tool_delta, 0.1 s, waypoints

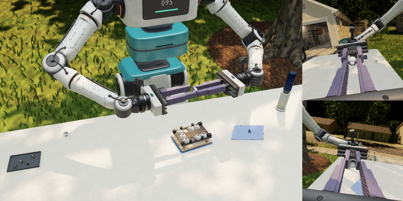R 144 603 863, 94 -1 35, 35 0 -94, 34. L 173 609 873, -94 2 -35, -35 2 94, 21. Base. Camera 831, 0 60 80, 100 0 0

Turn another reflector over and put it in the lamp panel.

R496499473500499500510 L498492496500496499497 B500500500
